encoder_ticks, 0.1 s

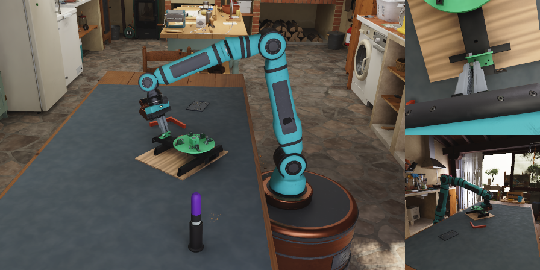R joints -8 9 103 15 85 39, 653 139 85, -32 22 -92, 58 82 0, 6. Base. Camera 379 1782 846, 6 -90 -43, -100 -7 1
1960,2156,3217,2221,3020,2493,6,0,0,2048

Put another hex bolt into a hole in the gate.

1961,2157,3219,2220,3016,2492,0,0,0,2048
